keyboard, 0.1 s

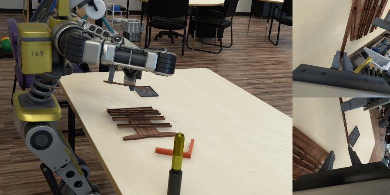R -18 597 1798, 10 72 69, 11 -70 71, 44. L -129 622 1898, -10 78 -62, -2 -62 -78, 9. Base. Camera 1481, 2 34 94, 100 -7 0

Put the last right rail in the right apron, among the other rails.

L> d4 r2 s13 k2 e1 l1 x9
